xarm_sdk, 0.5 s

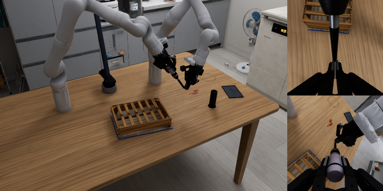R 408 216 294, 6 55 -83, 74 53 40, 31. L 420 336 158, -5 -36 -93, -99 12 1, 1. Camera 1466 -515 955, -74 39 -55, 48 88 -1
right.set_servo_cartesian([408.2, 215.8, 294.0, 154.2, -22.2, 135.9])
right.set_gripper_position(310)
left.set_servo_cartesian([420.5, 335.5, 157.6, 179.7, -21.4, -96.6])
left.set_gripper_position(15)

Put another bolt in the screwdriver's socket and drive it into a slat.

right.set_servo_cartesian([407.3, 214.4, 294.7, 154.2, -22.2, 135.9])
right.set_gripper_position(213)
left.set_servo_cartesian([420.6, 334.6, 159.2, 179.7, -21.7, -96.6])
left.set_gripper_position(0)
